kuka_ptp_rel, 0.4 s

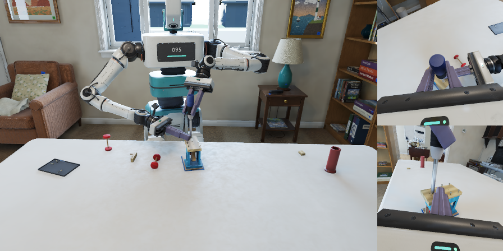R joints 25 47 -65 108 -48 -7 -88, 488 -27 118, 64 75 -20, 76 -65 1, 0. L joints 79 34 -83 121 -130 63 -130, 487 -19 240, 52 -47 -71, -68 -73 -1, 30. Torso joints 382. Base. Camera 1511 -280 642, -89 22 -40, 24 97 0

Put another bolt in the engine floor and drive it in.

R: GRIP(2.5)
L: PTP_REL {A1 -0.27, A2 -0.07, A3 -0.16, A4 0.13, A5 -0.48, A6 0.01, A7 0.26}
L: GRIP(0.0)
